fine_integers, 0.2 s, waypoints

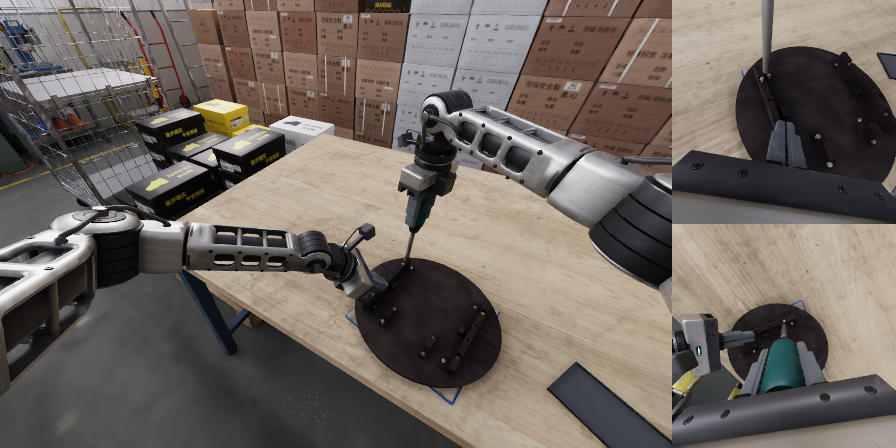R 582 -69 201, 0 1 -100, 75 -66 0, 36. L 506 -12 58, 33 -63 -70, -88 -47 0, 1. Base. Head 11 40. Camera 123 16 543, 75 15 -64, 19 -98 0
58160,-6933,20129,-28546,-12949,-87,3586,50560,-1202,5811,22083,-13336,9282,63,0,0,0,1914,6983

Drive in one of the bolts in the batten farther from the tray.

58267,-6863,20162,-28545,-12953,-62,2627,50515,-1100,5331,22171,-13366,9177,520,0,-8,0,1909,6983
